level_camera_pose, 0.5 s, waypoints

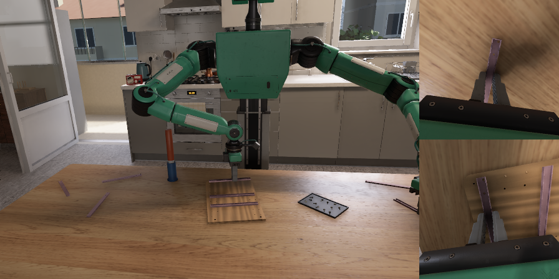R 82 568 1179, 0 100 0, 5 0 -100, 13. L 703 592 913, 0 100 1, -94 0 -34, 13. Base. Camera 606, -1 32 95, 100 4 0
R521642545500600500505500400013 L676648478500600501406500466013 B500500500

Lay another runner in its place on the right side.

R520644545500600500504500400012 L676648478500600501406500467012
